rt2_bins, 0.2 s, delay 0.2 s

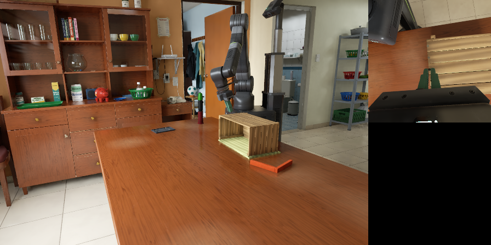R 248 320 944, -34 -9 -94, -26 97 0, 6. Base. Camera 626 1699 1210, -7 -97 -23, -100 8 -3

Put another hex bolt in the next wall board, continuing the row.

0 128 128 127 128 128 128 255 128 128 128
